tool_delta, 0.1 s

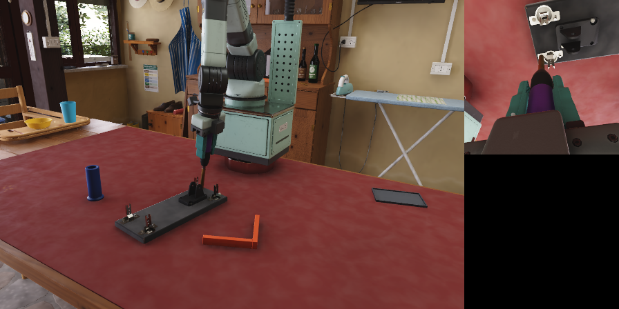R -72 331 973, -10 98 17, -64 6 -77, 30. Camera 1240, 1 33 94, 100 -2 0

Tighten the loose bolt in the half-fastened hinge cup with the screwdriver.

R515505500504487500471
